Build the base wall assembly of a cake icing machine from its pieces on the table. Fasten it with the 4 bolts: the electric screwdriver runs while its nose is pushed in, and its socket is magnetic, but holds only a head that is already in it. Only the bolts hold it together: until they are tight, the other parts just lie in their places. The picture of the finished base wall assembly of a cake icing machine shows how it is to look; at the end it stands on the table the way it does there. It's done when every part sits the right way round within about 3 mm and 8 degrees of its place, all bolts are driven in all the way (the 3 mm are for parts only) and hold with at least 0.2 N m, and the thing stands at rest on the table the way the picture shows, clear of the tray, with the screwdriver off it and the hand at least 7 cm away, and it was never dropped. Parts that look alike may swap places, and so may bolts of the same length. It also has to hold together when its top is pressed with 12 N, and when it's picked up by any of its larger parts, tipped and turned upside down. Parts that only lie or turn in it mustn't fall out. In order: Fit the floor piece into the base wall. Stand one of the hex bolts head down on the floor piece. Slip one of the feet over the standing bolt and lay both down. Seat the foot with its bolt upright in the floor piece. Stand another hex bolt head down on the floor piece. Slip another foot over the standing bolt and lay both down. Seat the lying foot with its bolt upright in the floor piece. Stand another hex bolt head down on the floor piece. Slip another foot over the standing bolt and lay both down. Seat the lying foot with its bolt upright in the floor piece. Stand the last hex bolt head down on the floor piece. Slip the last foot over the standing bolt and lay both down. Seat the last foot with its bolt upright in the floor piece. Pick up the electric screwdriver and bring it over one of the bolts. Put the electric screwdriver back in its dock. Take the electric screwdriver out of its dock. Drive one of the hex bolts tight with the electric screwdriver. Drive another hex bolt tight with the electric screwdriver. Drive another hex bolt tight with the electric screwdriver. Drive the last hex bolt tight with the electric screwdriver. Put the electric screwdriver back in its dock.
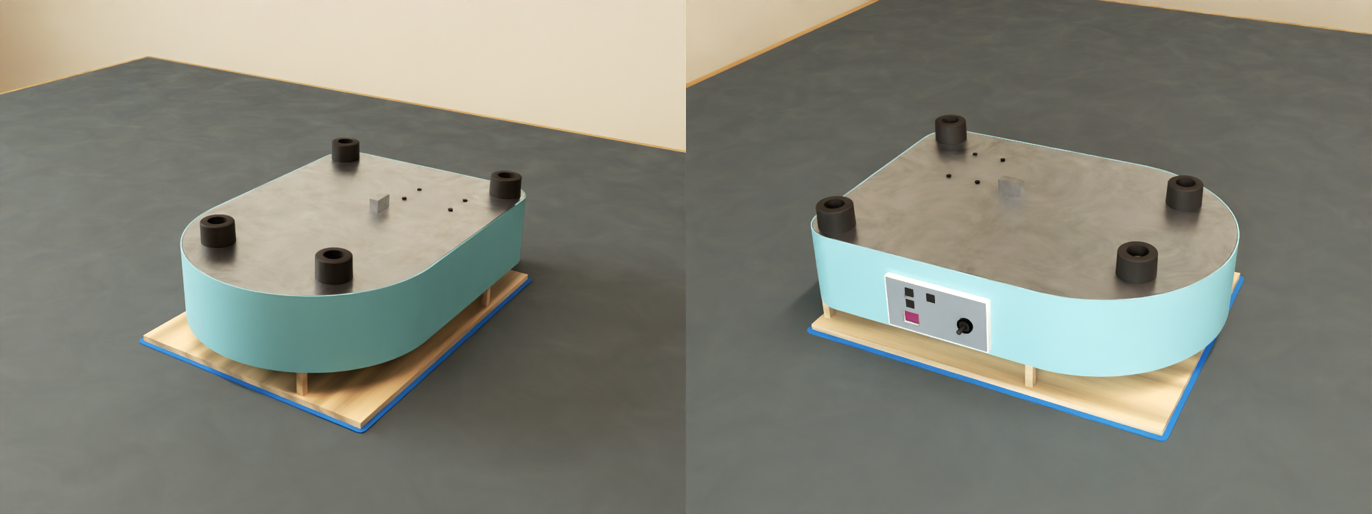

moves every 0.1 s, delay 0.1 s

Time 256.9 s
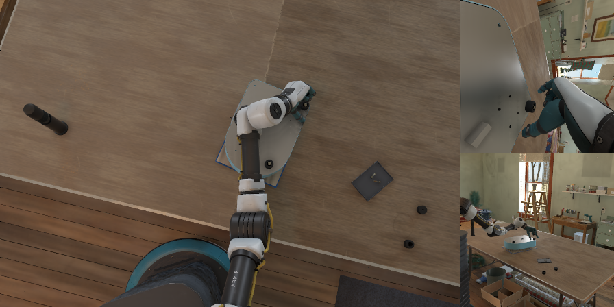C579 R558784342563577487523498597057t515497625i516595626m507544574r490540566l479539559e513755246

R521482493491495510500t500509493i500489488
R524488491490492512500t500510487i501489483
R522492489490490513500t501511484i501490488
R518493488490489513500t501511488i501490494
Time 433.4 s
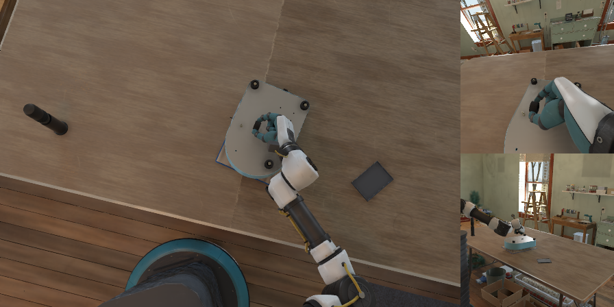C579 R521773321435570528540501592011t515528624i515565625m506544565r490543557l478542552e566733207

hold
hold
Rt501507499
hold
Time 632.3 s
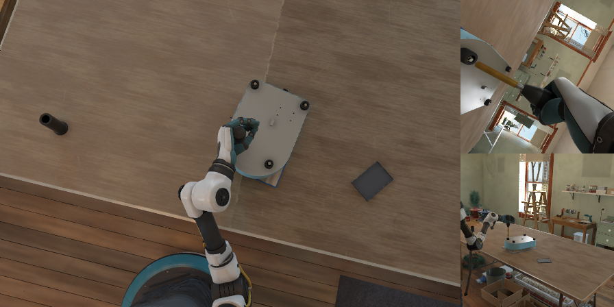C579 R516749312583526550448504585000t515544621i521549625m505547623r487547621l473552609e501775204

R511503494
R506505496
R502507497
R499507498
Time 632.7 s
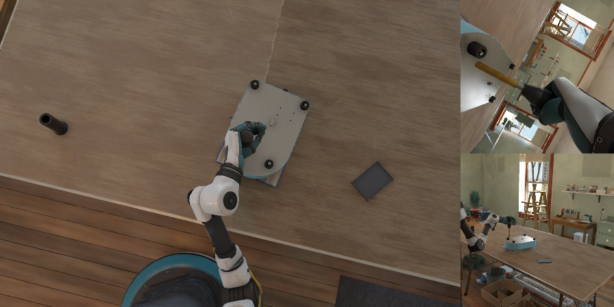C579 R520751311583526550448503585000t515544621i521549625m505547623r487547621l473552609e507775201

R498506499
R498505499
R499503499
R499500499
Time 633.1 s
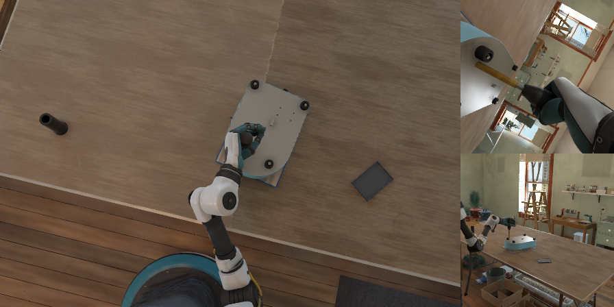C579 R520755311583526550448503585000t515544621i521549625m505547623r487547621l473552609e507776200

hold
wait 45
R498498499
hold
R497497499
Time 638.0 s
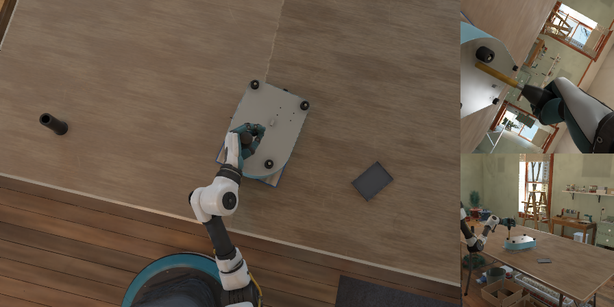C579 R520755311583526550448503585000t515544621i521549625m505547623r487547621l473552609e507776199

R497497499
hold
R498498499
hold
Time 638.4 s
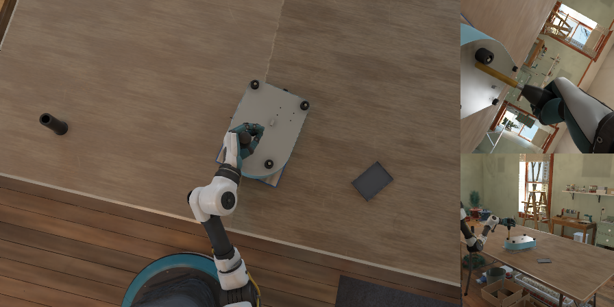C579 R519755311583526550448503585000t515544621i521549625m505547623r487547621l473552609e506776199

hold
hold
hold
hold
R499497499500500501500
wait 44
R498497498
hold
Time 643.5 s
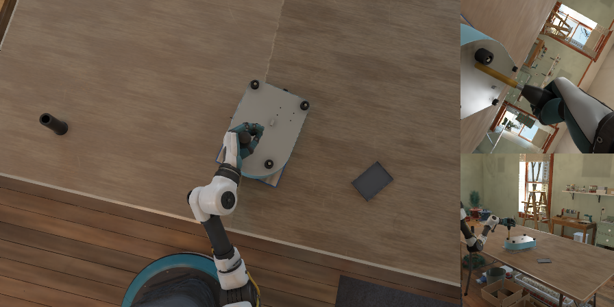C579 R519755311583526550448503585000t515544621i521549625m505547623r487547621l473552609e506776200

R498497499
hold
hold
hold
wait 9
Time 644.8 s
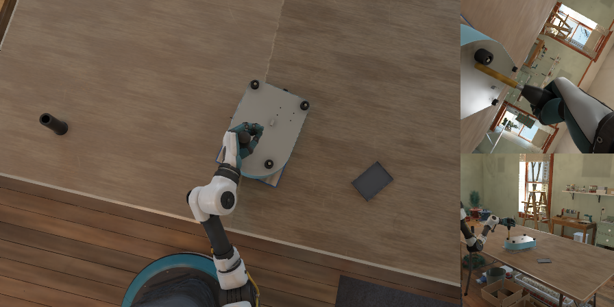C579 R519755311583526550448504585000t515544621i521549624m505547623r487547621l473552609e506776200

hold
hold
hold
hold
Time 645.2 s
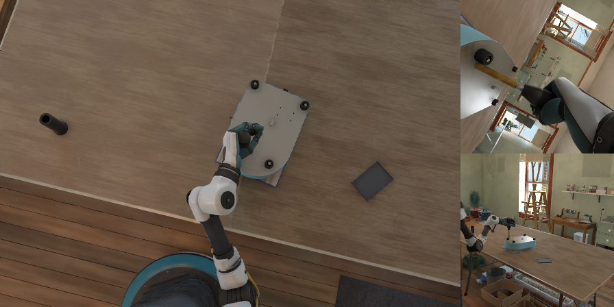C579 R519755311583526550448504585000t515544621i521549624m505547623r487547621l473552609e506776200

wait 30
Rt511517493
hold
hold
hold
hold
R499496499
R499495499
R499494498
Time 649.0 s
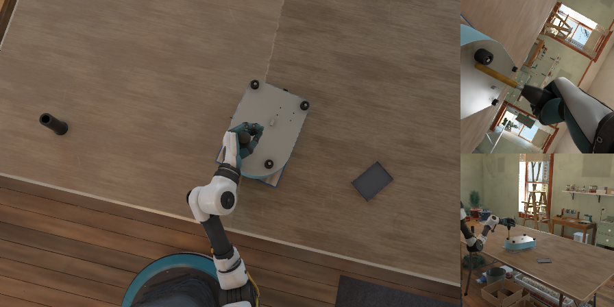C579 R519755311583526550448504585000t515544621i521549625m505547623r487547621l473552609e506776200

R498494498
R498494499
R498494499
R499494499
